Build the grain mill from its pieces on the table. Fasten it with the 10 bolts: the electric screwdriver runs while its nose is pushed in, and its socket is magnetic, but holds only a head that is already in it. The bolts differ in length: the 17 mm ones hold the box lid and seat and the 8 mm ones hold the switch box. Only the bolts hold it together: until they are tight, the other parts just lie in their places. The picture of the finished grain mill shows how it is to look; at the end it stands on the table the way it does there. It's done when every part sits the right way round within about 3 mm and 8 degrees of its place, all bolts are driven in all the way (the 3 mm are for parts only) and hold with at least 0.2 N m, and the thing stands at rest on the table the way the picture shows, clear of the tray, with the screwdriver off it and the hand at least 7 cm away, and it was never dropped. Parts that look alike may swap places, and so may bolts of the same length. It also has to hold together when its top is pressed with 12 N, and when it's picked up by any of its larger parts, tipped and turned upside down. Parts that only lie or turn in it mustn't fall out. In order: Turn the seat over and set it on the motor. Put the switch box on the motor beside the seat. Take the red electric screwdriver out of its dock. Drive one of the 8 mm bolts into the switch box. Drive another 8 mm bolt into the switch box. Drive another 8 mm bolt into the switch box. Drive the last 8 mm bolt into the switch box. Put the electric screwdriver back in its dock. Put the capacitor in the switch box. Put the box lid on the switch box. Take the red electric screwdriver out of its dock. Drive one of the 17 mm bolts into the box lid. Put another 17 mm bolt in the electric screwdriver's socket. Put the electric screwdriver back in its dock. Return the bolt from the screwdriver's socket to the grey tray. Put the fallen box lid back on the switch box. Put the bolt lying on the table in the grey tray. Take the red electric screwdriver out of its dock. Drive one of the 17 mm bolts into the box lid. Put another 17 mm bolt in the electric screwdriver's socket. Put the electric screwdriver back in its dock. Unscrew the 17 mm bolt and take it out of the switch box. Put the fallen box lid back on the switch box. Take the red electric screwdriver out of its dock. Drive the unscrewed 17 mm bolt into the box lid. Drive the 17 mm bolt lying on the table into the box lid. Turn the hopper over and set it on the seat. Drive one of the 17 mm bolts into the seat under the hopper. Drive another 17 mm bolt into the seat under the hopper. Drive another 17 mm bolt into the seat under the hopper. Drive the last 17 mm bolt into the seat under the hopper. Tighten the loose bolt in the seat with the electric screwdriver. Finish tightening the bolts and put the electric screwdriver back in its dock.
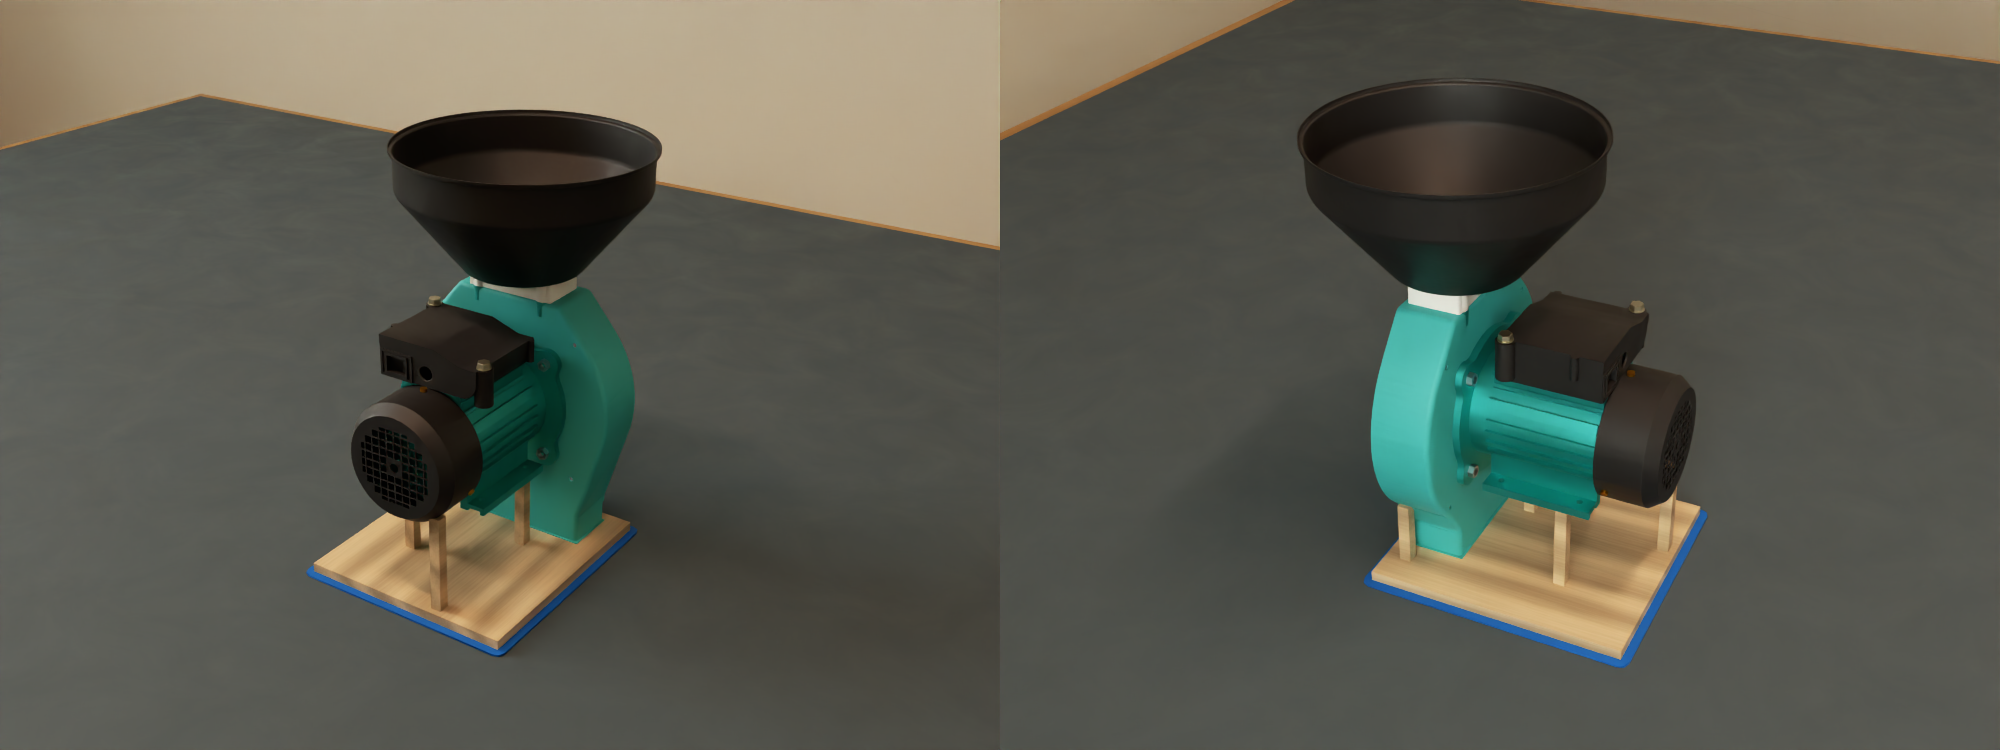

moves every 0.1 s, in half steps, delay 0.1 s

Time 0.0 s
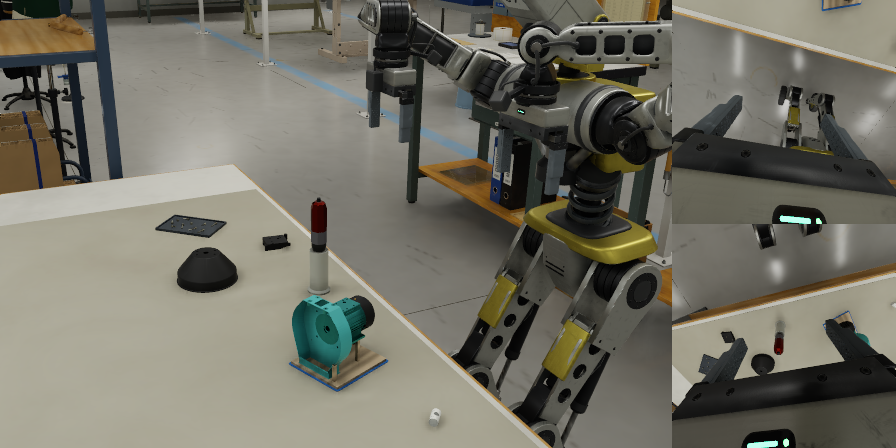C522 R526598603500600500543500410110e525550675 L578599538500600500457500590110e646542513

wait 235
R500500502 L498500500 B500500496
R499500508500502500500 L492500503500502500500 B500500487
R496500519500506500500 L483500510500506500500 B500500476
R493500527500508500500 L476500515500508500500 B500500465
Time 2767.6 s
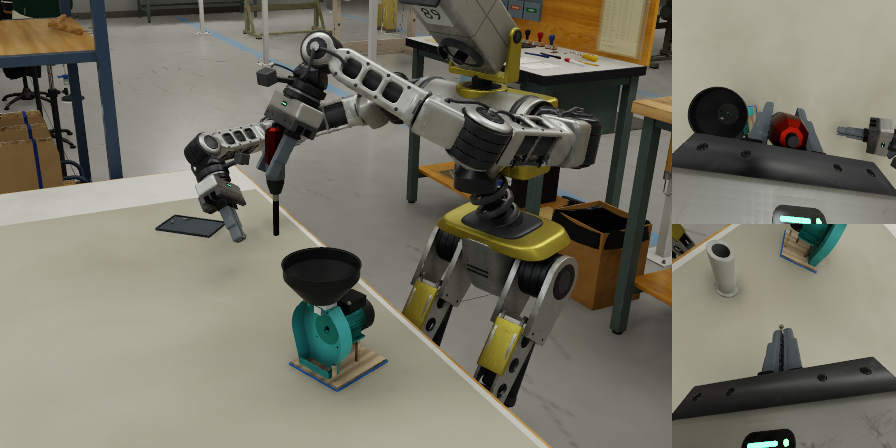C522 R455652595543562435455452425002e469623690 L472601549457587477454500589030e557580535

R542472410493522457500
R544474410493520457500
R544474410493518455500
R542472410495516454500
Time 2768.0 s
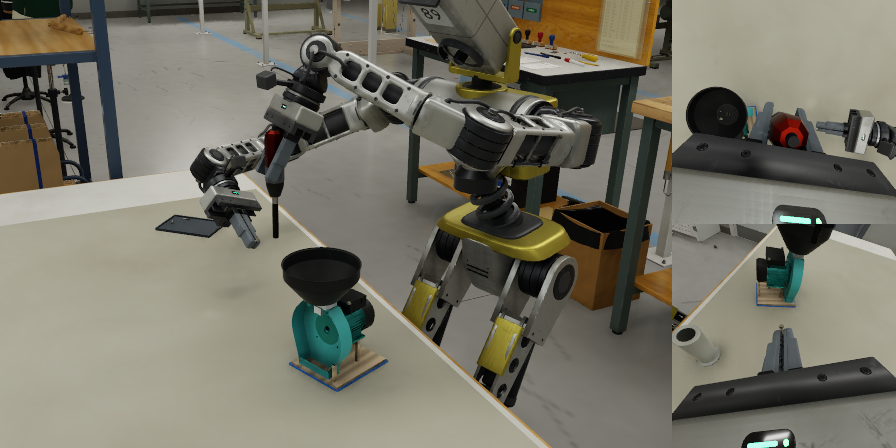C522 R464645574550543424430468436002e470630678 L472601549457587477454500589030e557580535

R540472413495514454500
R537474421495512458500
R530478434496508464500
R523484453497504474500
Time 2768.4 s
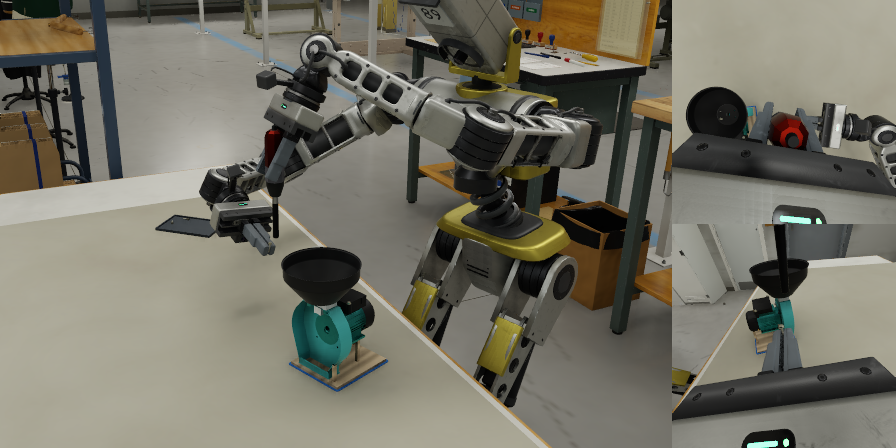C522 R473639556553523418417492444002e472636665 L472601549457587477454500589030e557580535

R513490472498504484500
R505494489
hold
hold
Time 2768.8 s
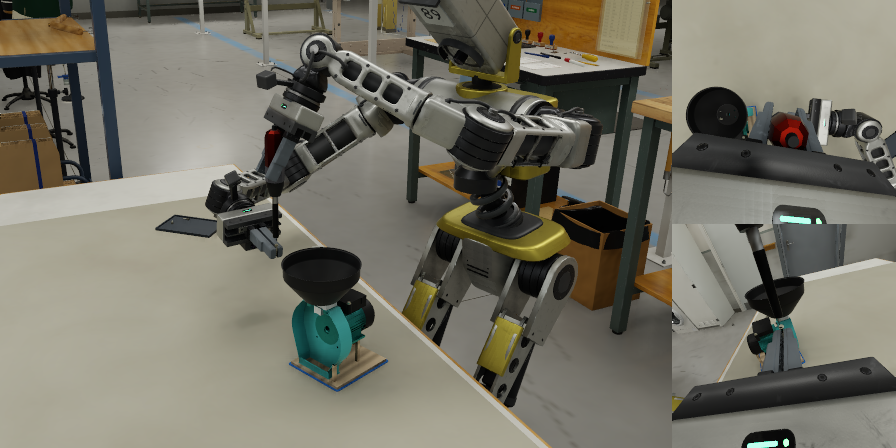C522 R476637550553516417416500446002e473637663 L472601549457587477454500589030e557580535

hold
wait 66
L502500500
L502508500
L502516500
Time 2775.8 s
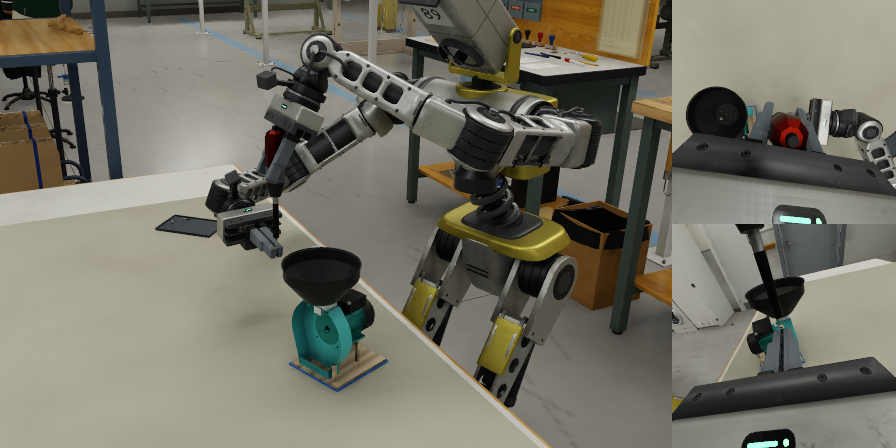C522 R476637551553516417416500446002e473637663 L472602549457587477454500589030e557581535

L500516502
L500514502
R500498500498500498500 L500512500
R500496500496500496500 L500512500
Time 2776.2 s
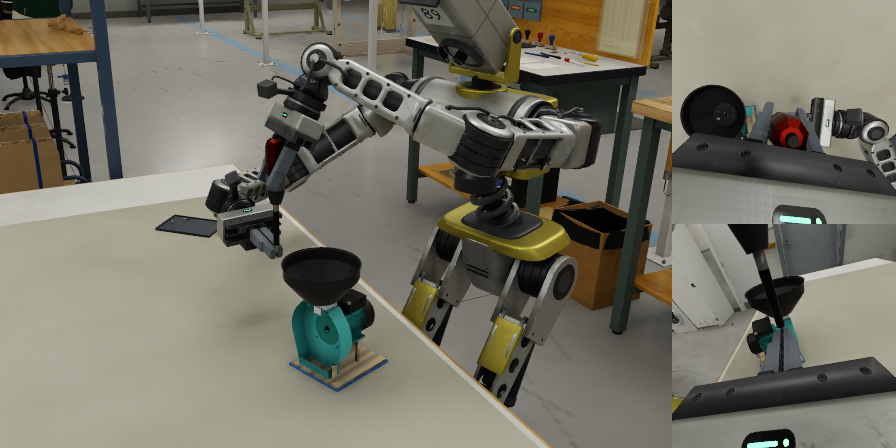C522 R475638551553516417416500446003e473637663 L472606549457587478454500589030e557583534

R502496498487500491509 L500510500
R502494498480500488500e520524496 L500508500
R502494500478500486500 L500512502
R502494500480500488500 L500514502
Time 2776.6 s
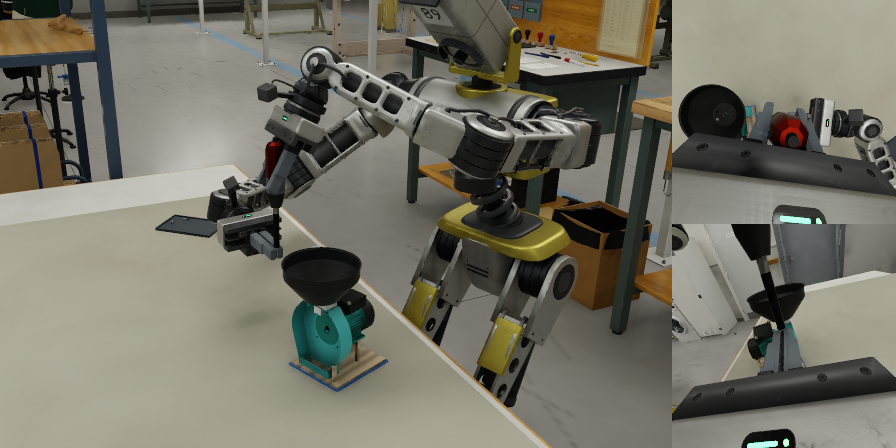C522 R476638550554503416416500446003e477641662 L472607549457587477454500589030e557583534

hold
L500504498
L500496500
R500496500 L500494500
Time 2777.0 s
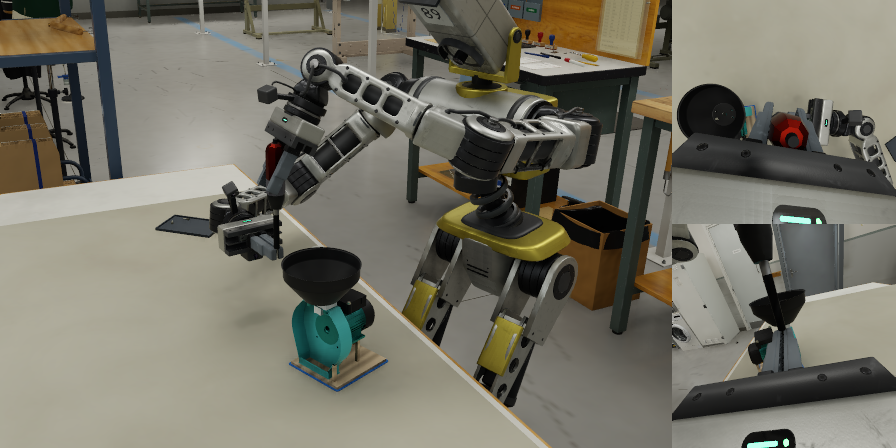C522 R476638550553498415415500447003e478643661 L472607549458588477453500588030e557584534

L500496500
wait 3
R502500500
hold
hold
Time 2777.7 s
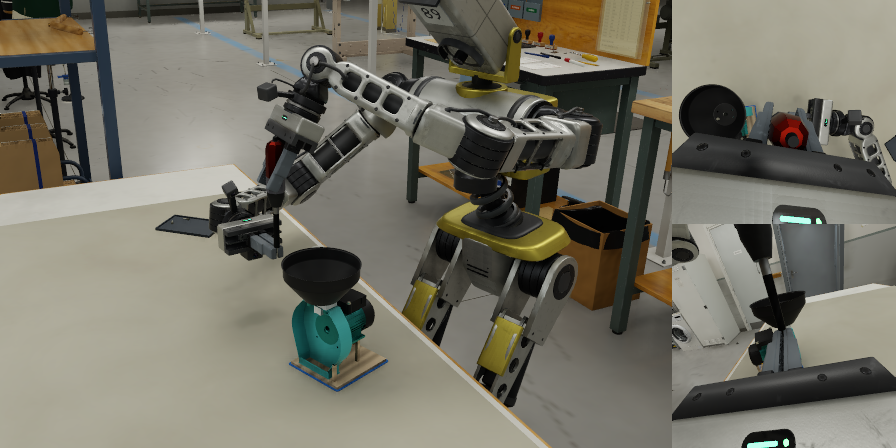C522 R476637550554497416416500446002e478643661 L472606549457588477454500589030e557583534

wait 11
L500500502500500500500
hold
hold
L500498500
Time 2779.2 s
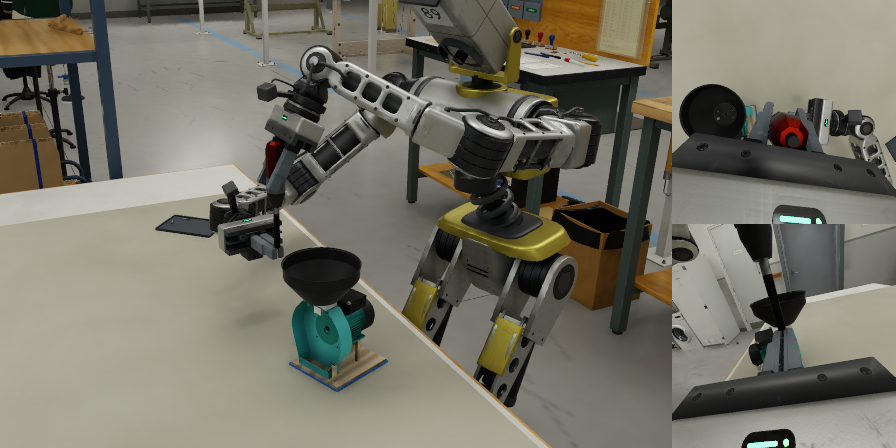C522 R476637550554497416416500446002e478643661 L472606549458588477454501589030e557583534

hold
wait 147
R500500500500500500515
R500500500500500500507
hold
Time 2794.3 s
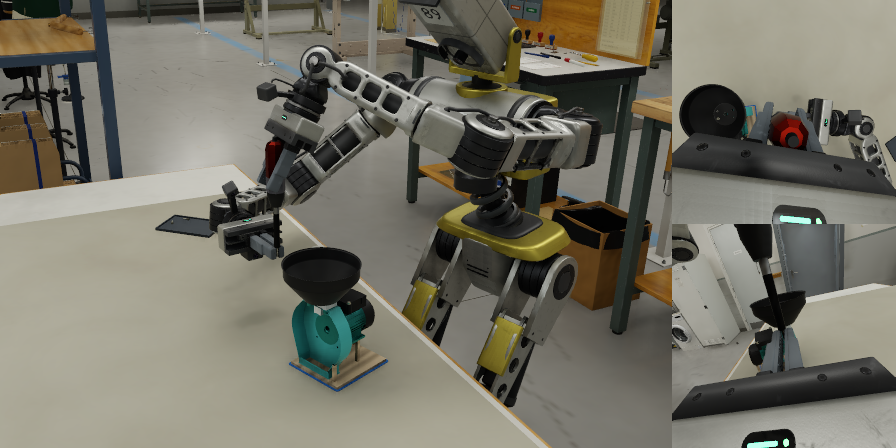C522 R476637550554497416416500446017e478643661 L472606549458588477454501589030e557583534

hold
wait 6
R500500502 L500496500
R497500506 L502488500
R490500515 L504478496
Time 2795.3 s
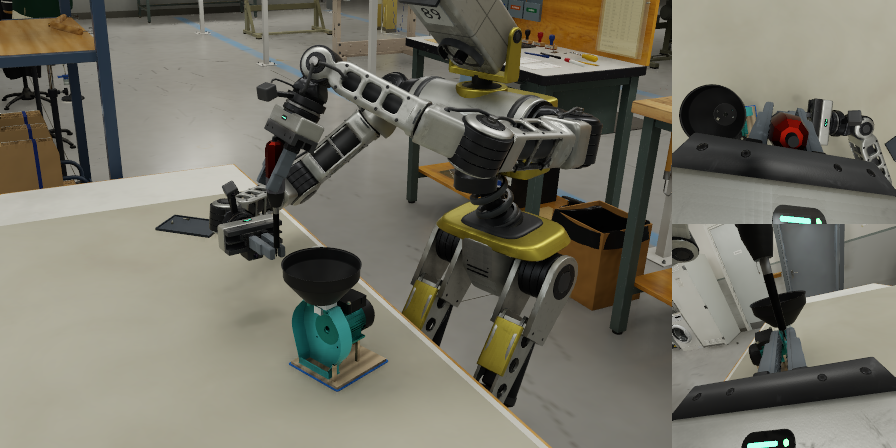C522 R476637551554497416416500446009e478643661 L472605549458588477454500589030e557583534

R483504528502500502500 L509462487
R475508543508500503500 L515448476
R465514559515500504500 L524442461
R458518571521500508500 L530444450
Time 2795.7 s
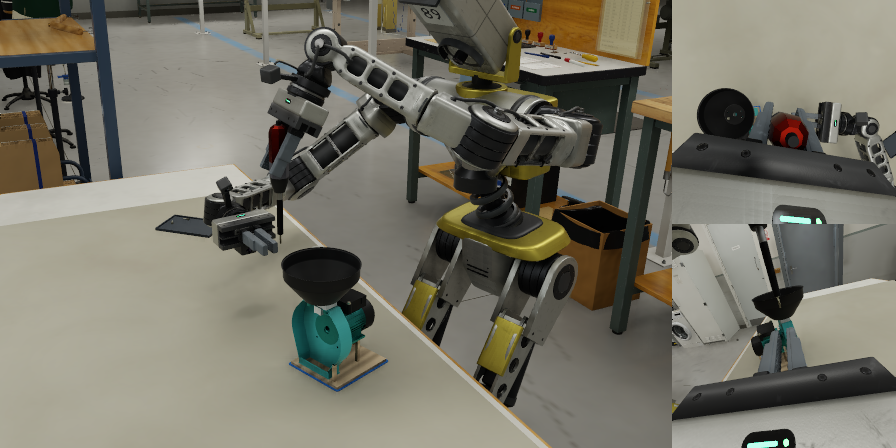C522 R470639560554504416416502446009e476641669 L475595544457588477454500589030e560578533

R455522580525500511500e475458563 L537458439
R454526586529500511500 L537476437
R452526586529500511500 L535500439
R450526584530500513500 L532522448
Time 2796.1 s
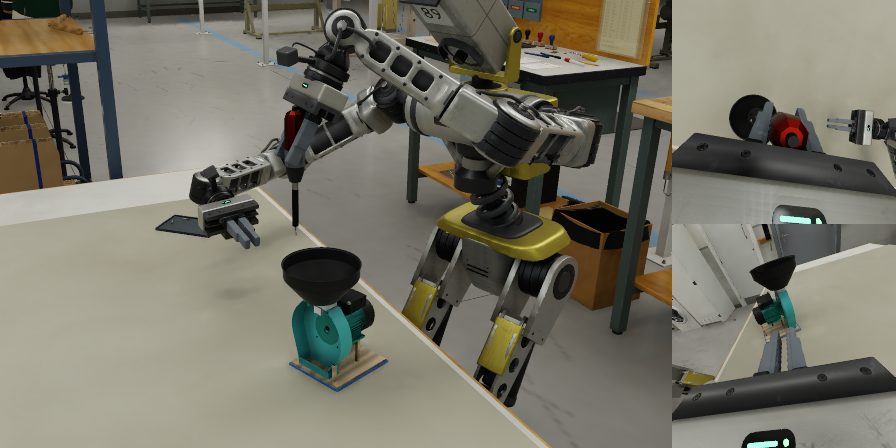C522 R459644579552526419415506448009e472632683 L483590530457588477454500589030e567577527

R450526584532502512500 L524538461e535524470
R452526584532502512500 L515548476
R450526586530502513500 L509554489
R450526588530502513500 L504556496
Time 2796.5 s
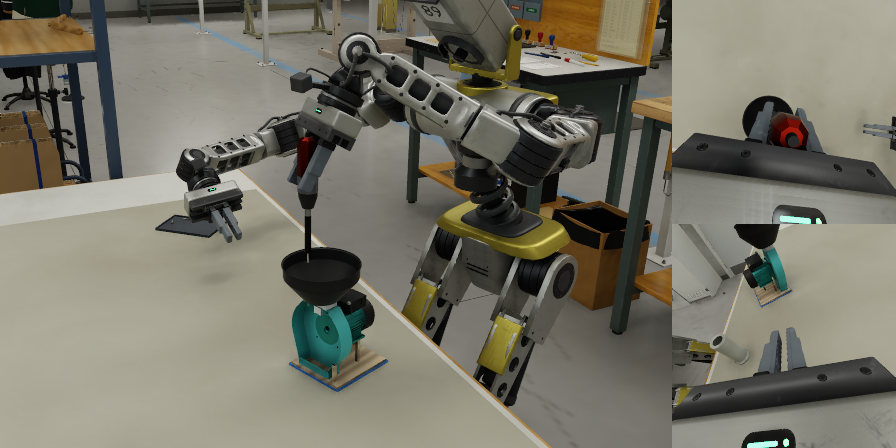C522 R448650598547549427413510451009e470623692 L487601524457588477454500589030e573584521

R450524588530504513500 L500546500
R452524588530504513500 L500538502
R450524588530504513500 L502526500
R448524589530504513500 L502514500
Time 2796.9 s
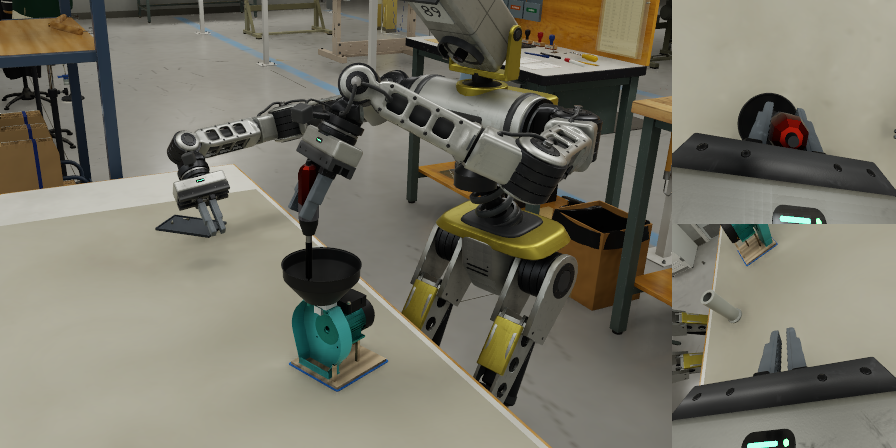C522 R438655615540566437411512456009e471617697 L487609524458588477454500589030e575588520

R448524591530504513500 L500506502
R448522591530504515500
R448522591528506515500
R446522591528506515500
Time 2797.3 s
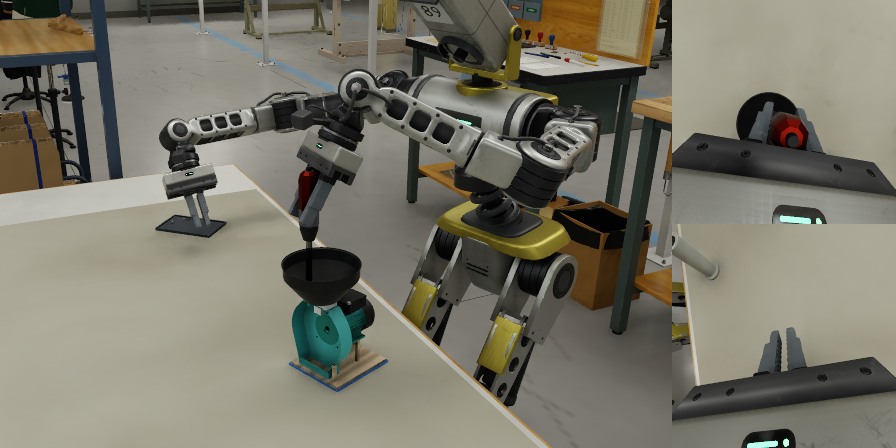C522 R425661638529584454408512463009e471612701 L487611524458588477454500589030e575590520

R448522591530506515500
R448520591530506515500
R448520591528506515500
R448522591528506517500
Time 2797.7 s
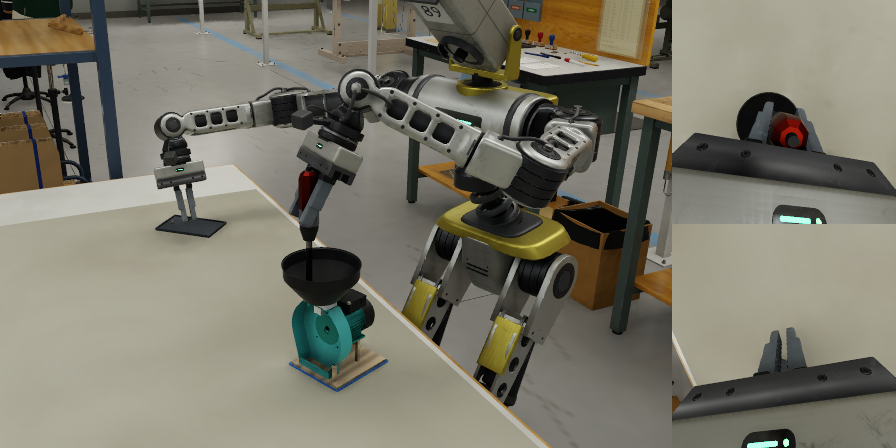C522 R415665656519594471406510469009e470610702 L487611524458588477454500589030e575590520

R446522591528506517500
R448520589528506517500
R453518578524506515500
R460514567520504514504
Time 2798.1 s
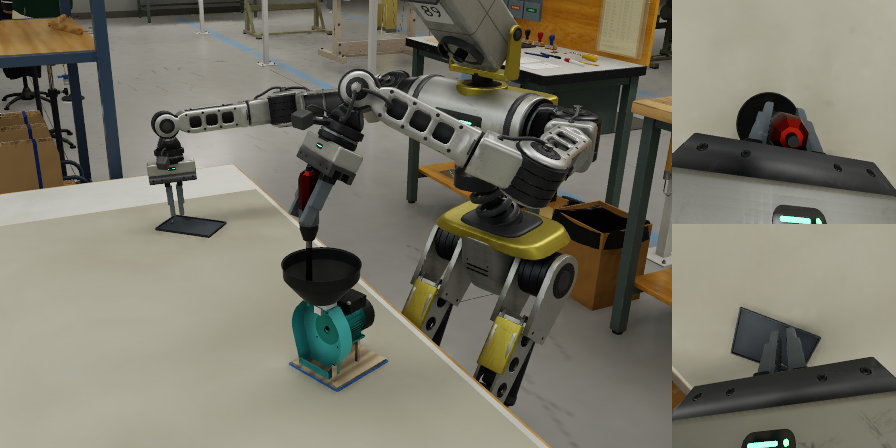C522 R404669676507599491403504475009e470609700 L487611524458588477454500589030e575590520

R473510547515502510500
R483506526511502507500
R491502511
hold
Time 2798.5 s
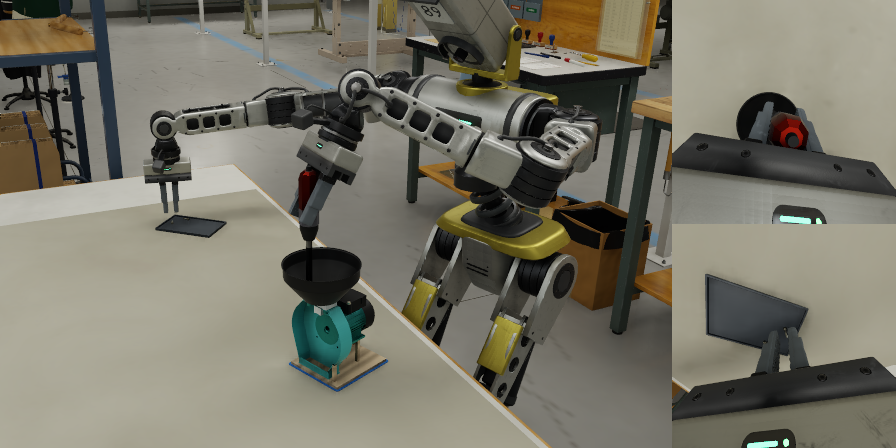C522 R398671686501600501403501477013e469609698 L487611524458588477454500589030e575590520

hold
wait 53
R500502500
R500508500
R500516500
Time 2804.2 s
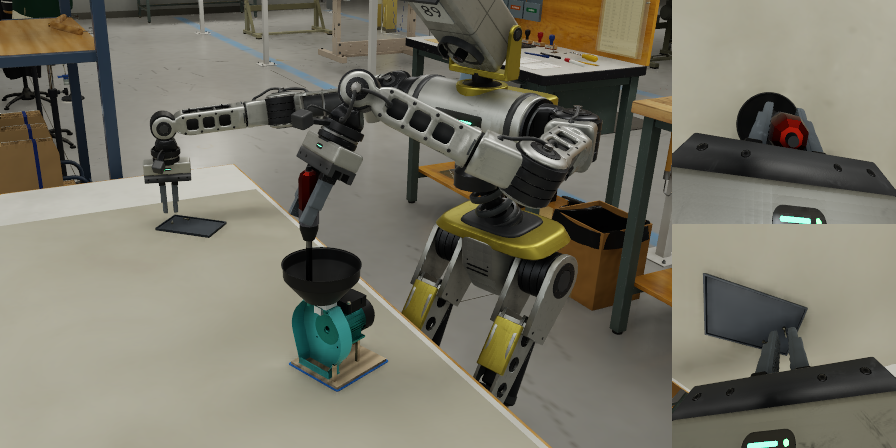C522 R398672686500600501403500477013e469610698 L487611524458588477454500589030e575590520

R500524502
R500528502
R500526502
R500520500
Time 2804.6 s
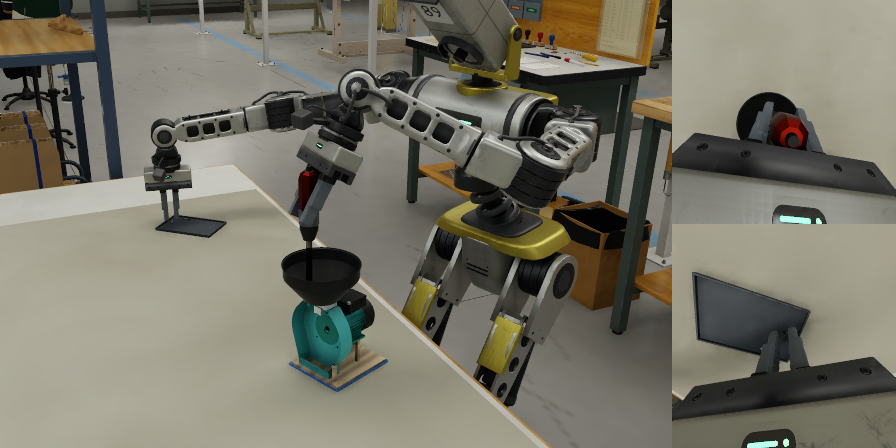C522 R398678686500600500403501477013e469612697 L487611524458588477454500589030e575590520

R500516500
R500512500
R500508500
hold
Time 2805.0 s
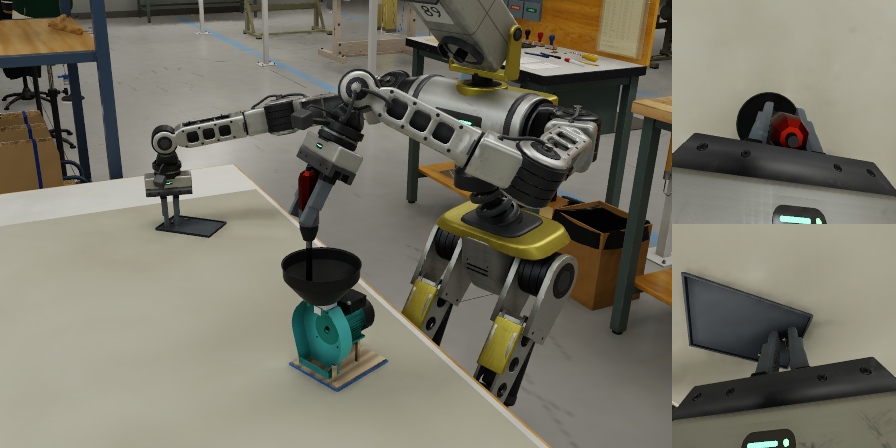C522 R398680686500600500403500477013e469613696 L487611524458588477454500589030e575590520

hold
L500498500
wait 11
R500502500500500500497
hold
R500502502500500500497
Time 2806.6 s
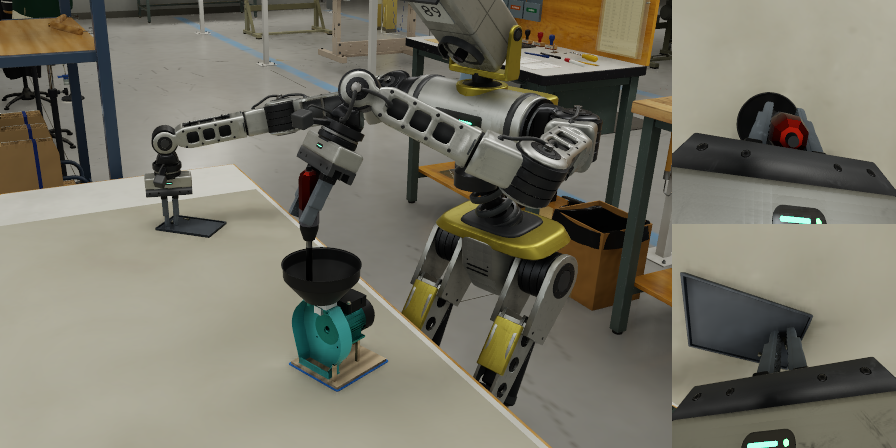C522 R398680686500600500403500477010e469613696 L487611524458588477454500589030e575590520

hold
hold
R500496500
R500488500
R500482500500500500496
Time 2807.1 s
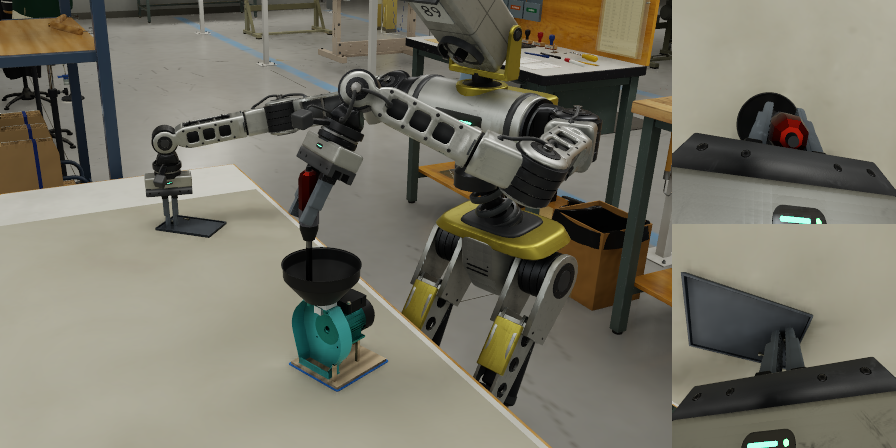C522 R398679686500600500403500477006e469613696 L487611524458588477454500589030e575590520

R500484500500500500497
R500490502
hold
hold
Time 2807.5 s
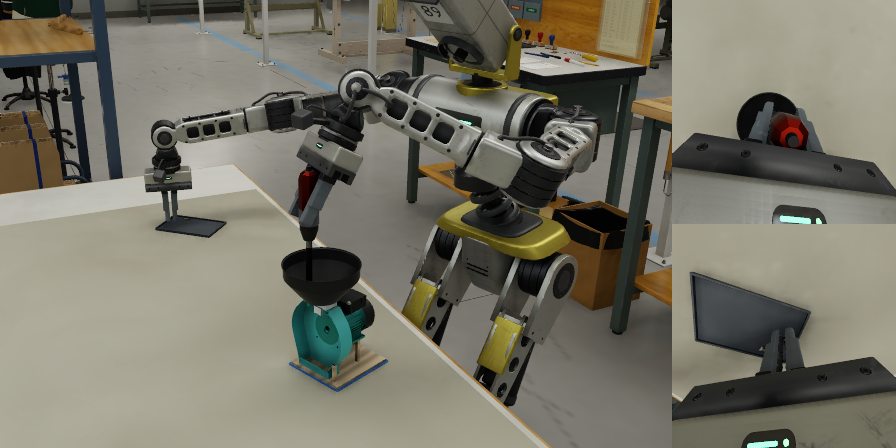C522 R398677686500600501403500477006e469612697 L487611524458588477454500589030e575590520

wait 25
R502500500
R504500498
R508502497
R510506497e504494514
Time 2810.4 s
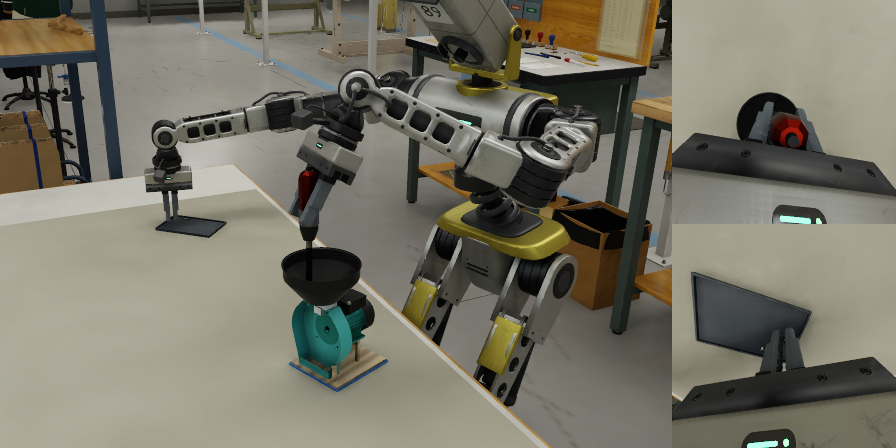C522 R399677686500600501403500477006e469612698 L487611524458588477454500589030e575590520

R510508497
R508510497
R504512498
R502510500
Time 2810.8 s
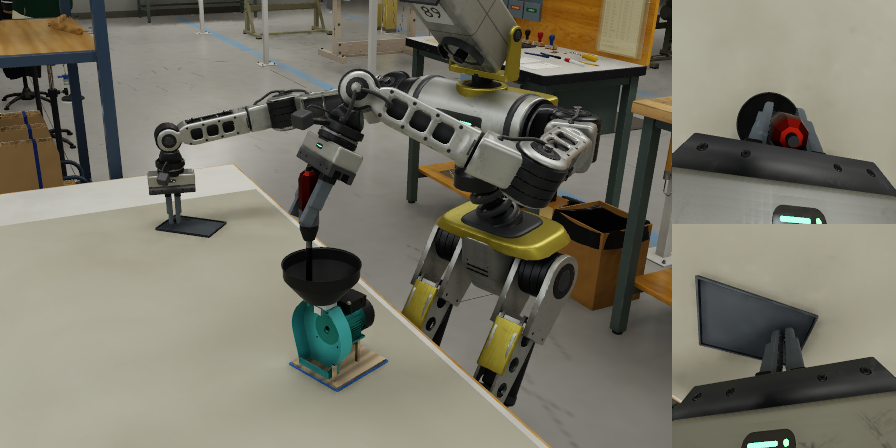C522 R401679685500600501403500477006e470611700 L487611524458588477454500589030e575590520

R502506500
hold
R500500500500500500507
hold
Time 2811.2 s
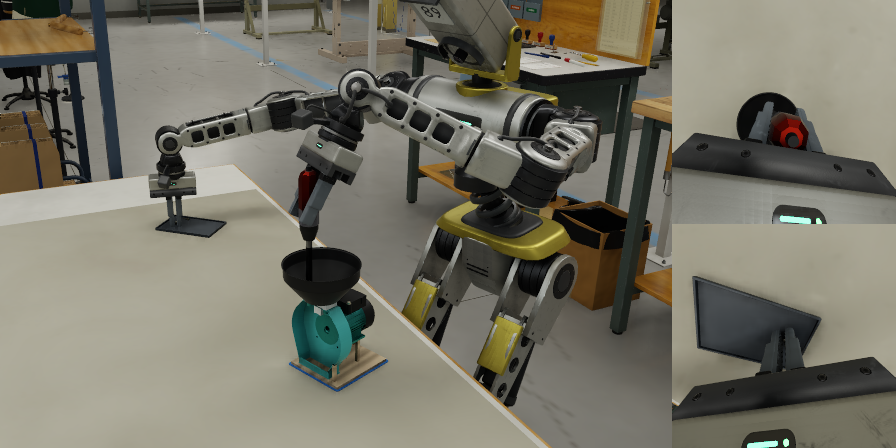C522 R401680685500600501403500477008e470612700 L487611524458588477454500589030e575590520

hold
R500498498
R500492500
R498482504
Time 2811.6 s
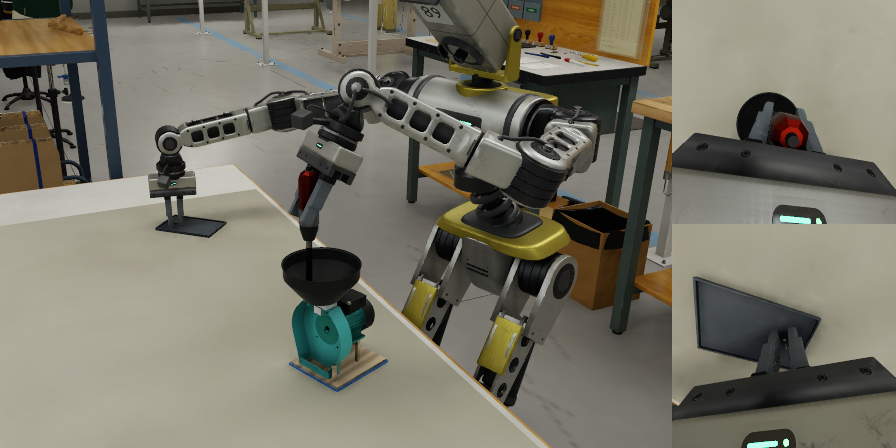C522 R401680685500600501403500477013e470612700 L487611524458588477454500589030e575590520

R497474510
R498472514
R496472517500500500497
R496476515500500500509
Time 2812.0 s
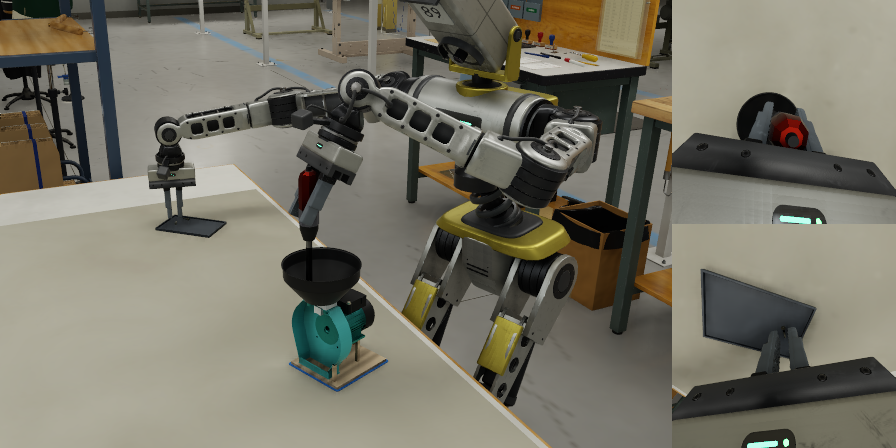C522 R400674688500600500403500477010e470609702 L487611524458588477454500589030e575590520

R497484512500500500497
R499492508
hold
R500500500500500500504
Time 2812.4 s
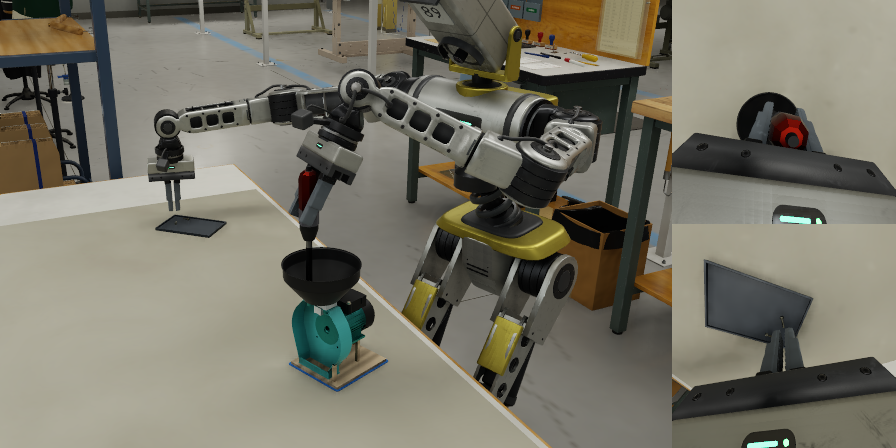C522 R400671689500600500403500477005e470608702 L487611524458588477454500589030e575590520

R500500500
hold
hold
hold
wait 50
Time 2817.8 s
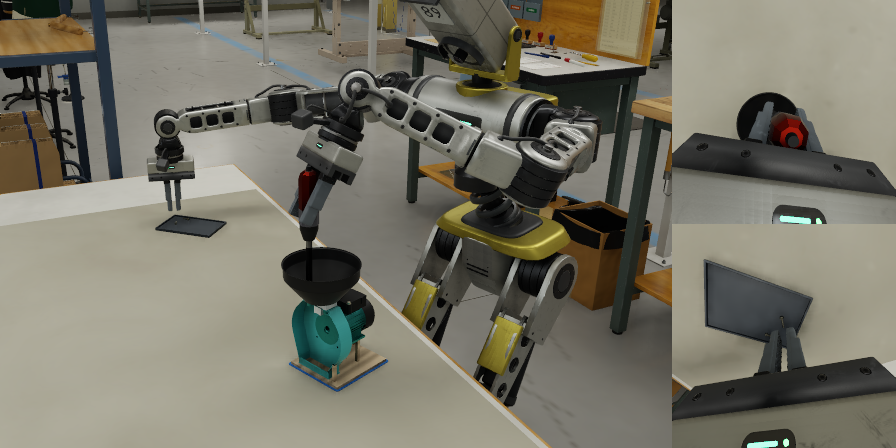C522 R400671689500600500403500477009e470608702 L487611524458588477454500589030e575590520

hold
hold
hold
hold
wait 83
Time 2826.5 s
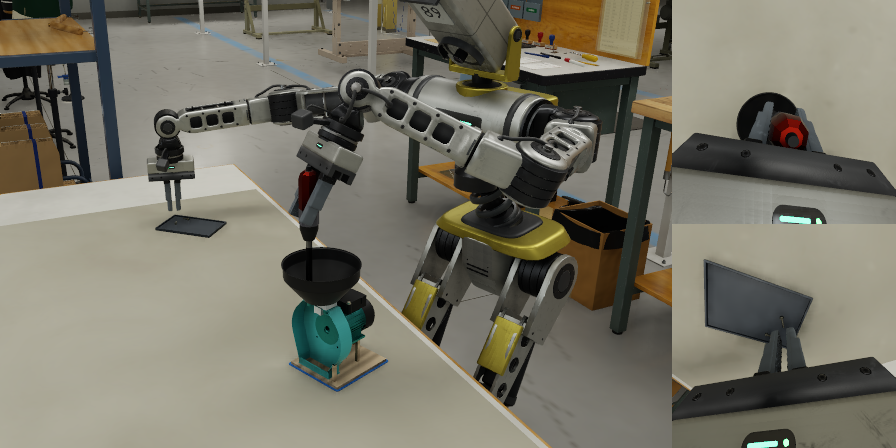C522 R400671689500600500403500477009e470608702 L487611524458588477454500589030e575590520

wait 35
L500500500
L500502500
L500504500
L502504502
hold
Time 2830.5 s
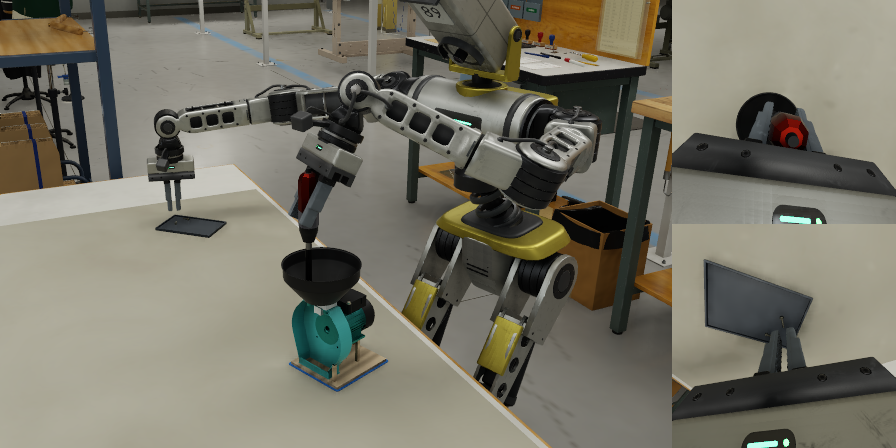C522 R400671689500600500403500477009e470608702 L487612524458588477454500589030e575591520

hold
L500498500
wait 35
L500500500
L500502500
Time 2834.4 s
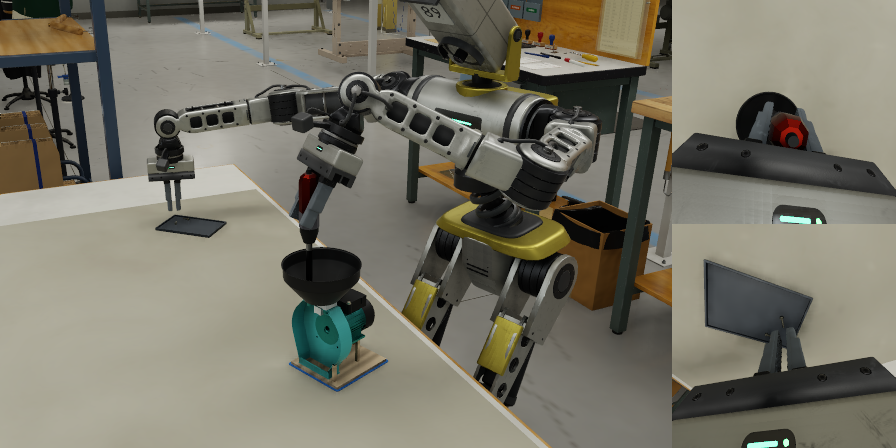C522 R400671689500600500403500477009e470608702 L487612524458588477454500589030e575591520

L500504500
L500504502
hold
hold
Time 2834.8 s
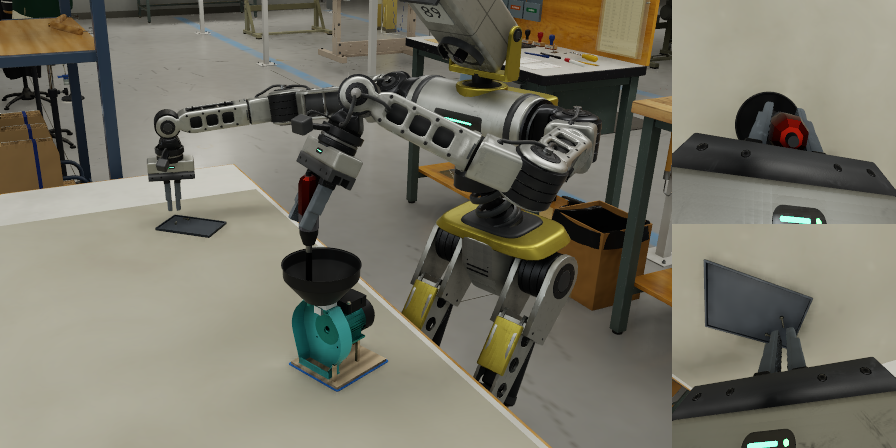C522 R400671689500600500403500477009e470608702 L487613524458588477454500589030e575591520

hold
hold
hold
hold
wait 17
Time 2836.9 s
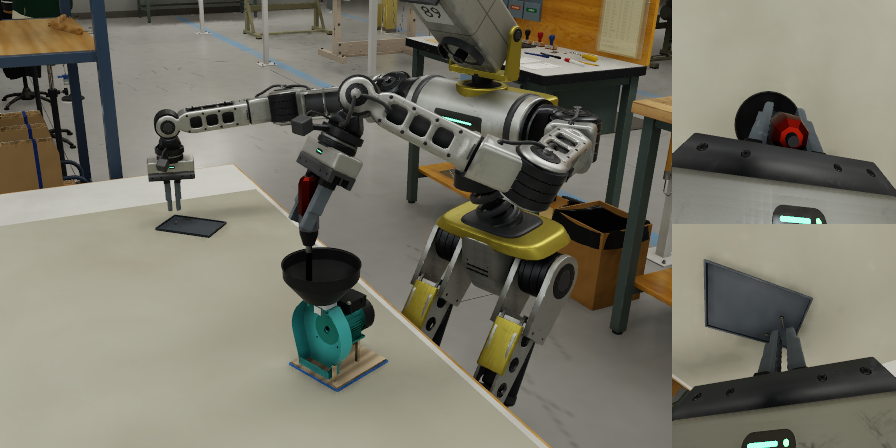C522 R400671689500600500403500477009e470608702 L487613524458588477454500589030e575591520

hold
hold
hold
hold
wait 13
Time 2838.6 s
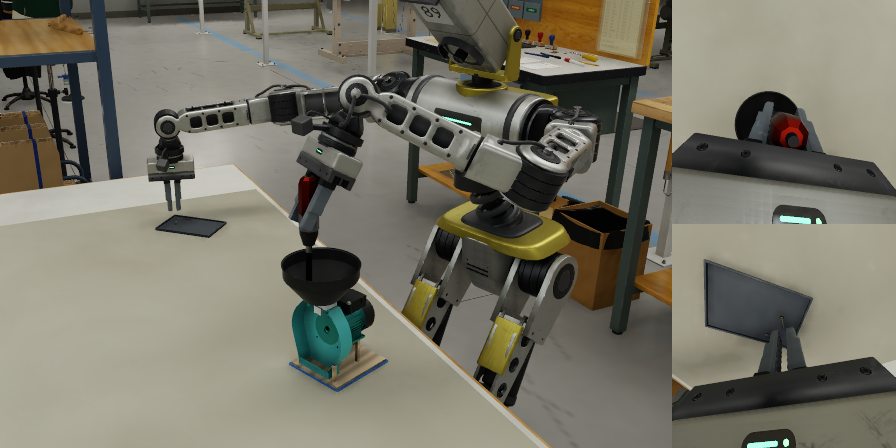C522 R400671689500600500403500477009e470608702 L487613524458588477454500589030e575591520

hold
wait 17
R500502500
R500512500500504500500 L502502500
R502524502500508500500 L502506500
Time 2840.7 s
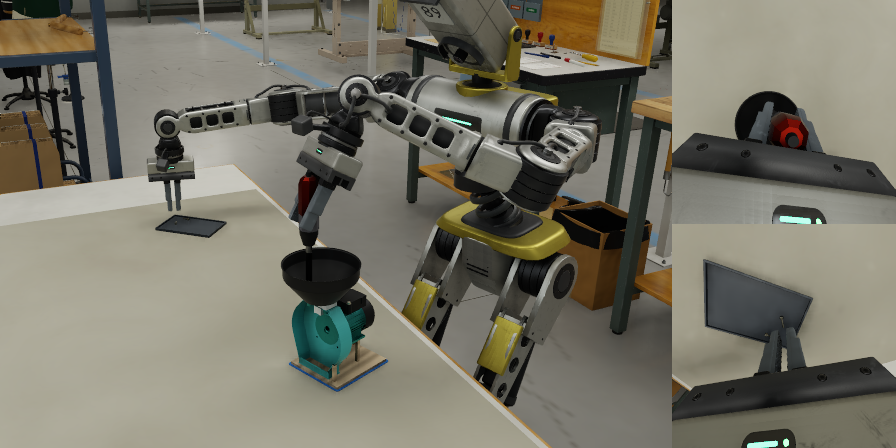C522 R400672689500600500402500478009e470609702 L487613524458588477454500589030e575591519

R502530502500508500500 L500508500
R502528500500506500500 L500506500
R500522500 L500504500
R500516500 L502504500
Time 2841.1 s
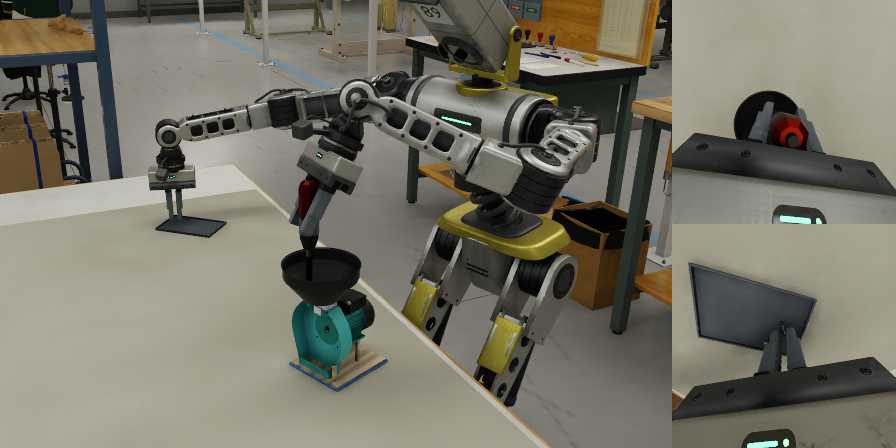C522 R400678690500600500402501483009e470611700 L487614524457588477454500589030e576592519

R500512500
R500510500
hold
hold
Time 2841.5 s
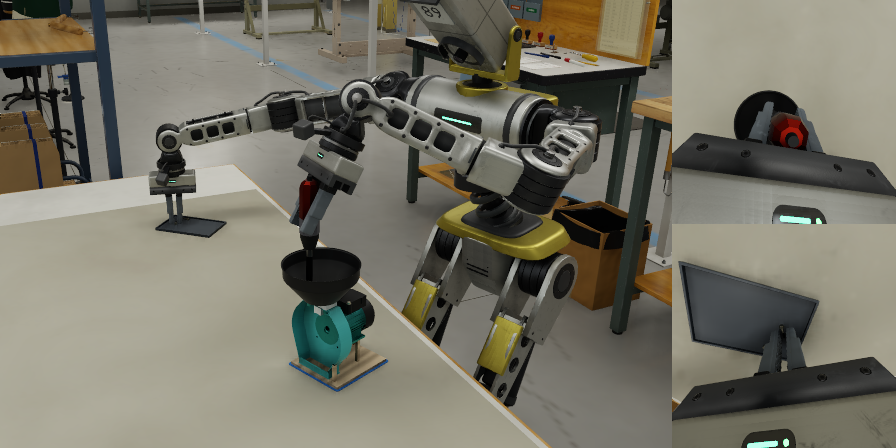C522 R400680690500600500402500483009e470612700 L487614524457587477454500589030e576592519

hold
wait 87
L500500500
L500496498
Le502490500
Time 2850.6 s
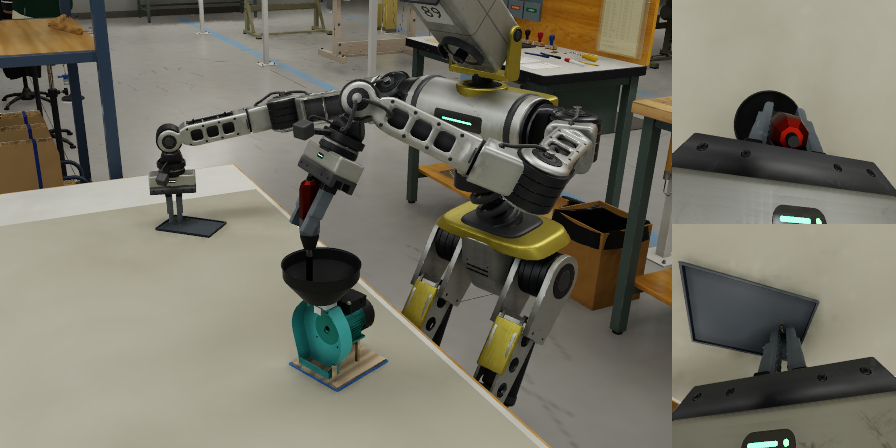C522 R400680690500600501402500483008e470612700 L487615524458588477454500589030e576592519

hold
L502498500
L500500500
L500504500
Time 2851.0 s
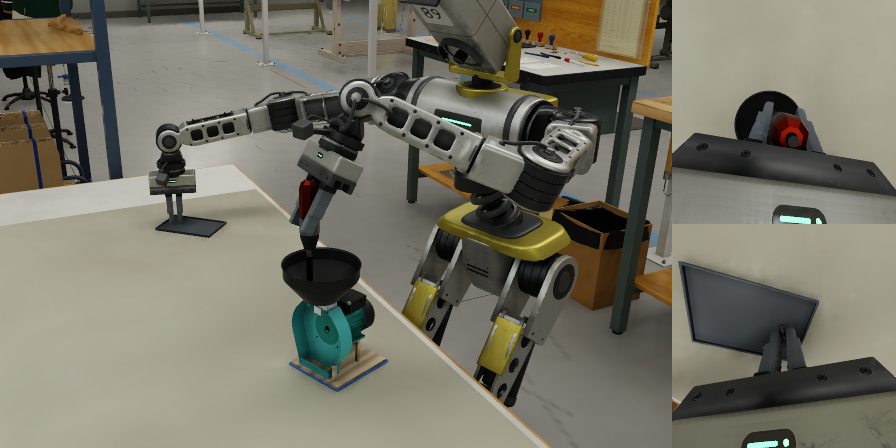C522 R400680690500600501402500482008e470612700 L487614524458588477454500589030e576591519

hold
L500504500
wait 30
L500500500
L500496500
L500496502
hold
L498498502
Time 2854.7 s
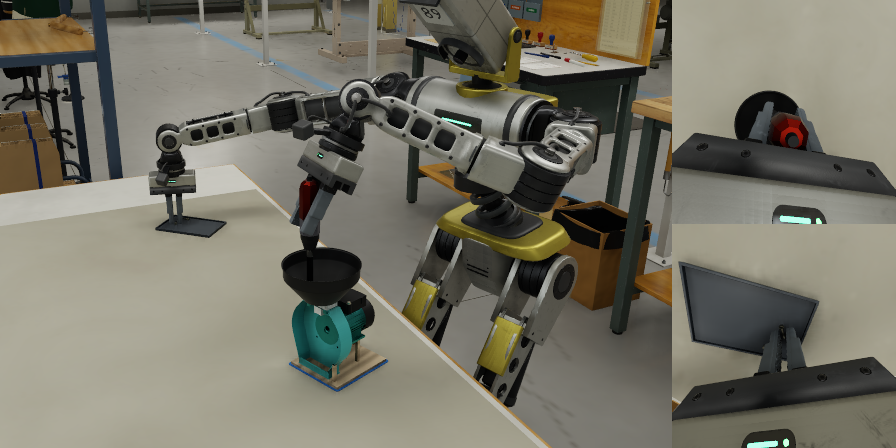C522 R400680690500600501402500483009e470612700 L487614524458588477454500589030e576591519

L498500500
L500502500
L500504500
hold
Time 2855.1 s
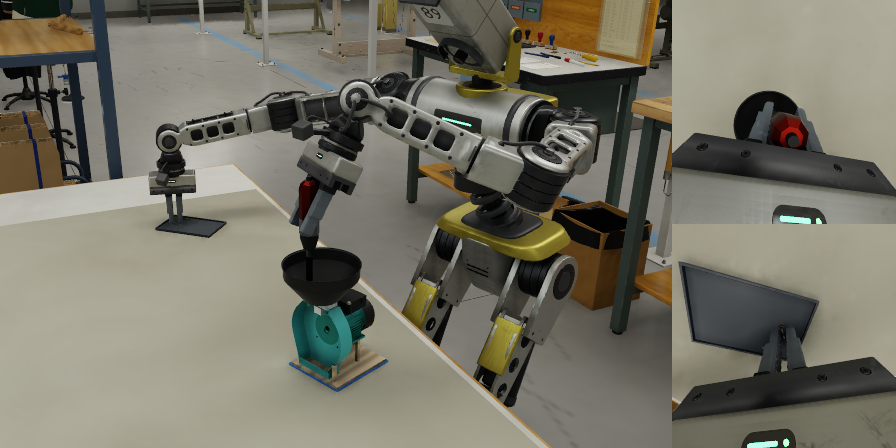C522 R400680690500600500402500482009e470612700 L487615524458588477454500589030e576591519

L500502500
hold
hold
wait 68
R500502500500500500497
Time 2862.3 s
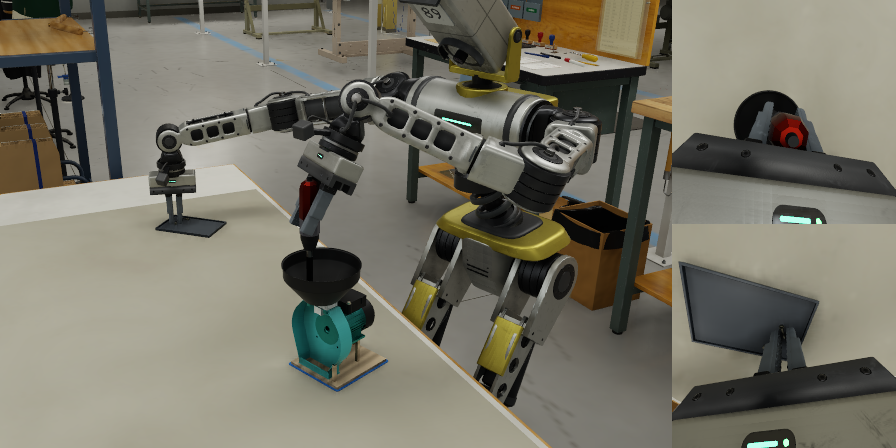C522 R400680690500600500402500483009e470612700 L487615524457588477454500589030e576592519

L500506500
L498508500
L498512500
L498514500
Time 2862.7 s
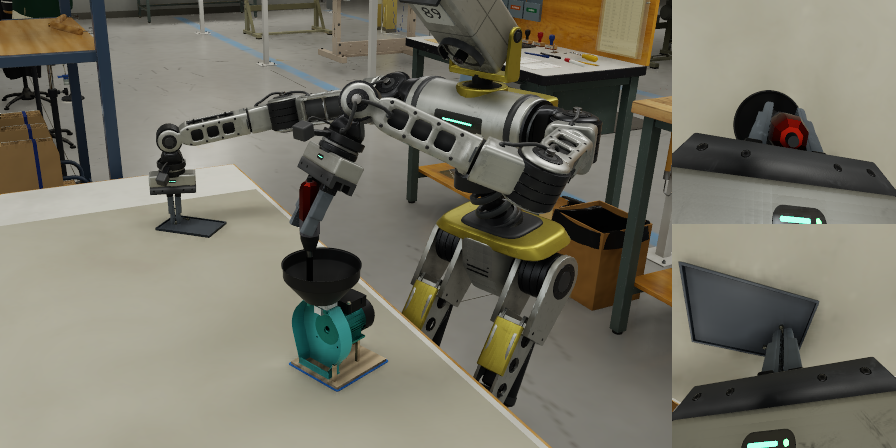C522 R400680690500600500402500483002e470612700 L487615524457588477454501589030e576592519

L500512500
hold
hold
hold
